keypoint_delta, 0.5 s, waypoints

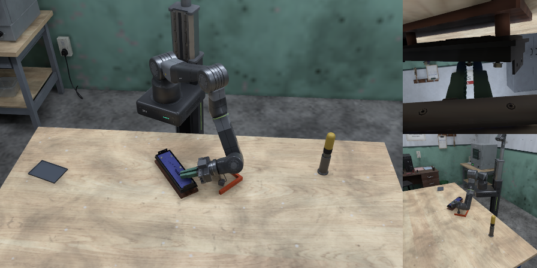R -95 1281 1283, -96 29 0, 0 0 -100, 8. Base. Camera 1344, -1 64 77, 100 2 0

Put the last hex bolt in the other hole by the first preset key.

R500504500499500491499500507 B500500500
